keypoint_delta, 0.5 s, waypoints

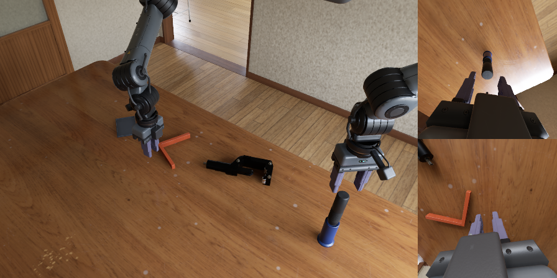R -195 802 851, -3 100 2, -56 0 -83, 24. L 335 662 576, 0 100 0, 100 0 9, 52. Base. Camera 1664, 0 66 75, 100 0 0

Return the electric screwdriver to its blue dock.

done
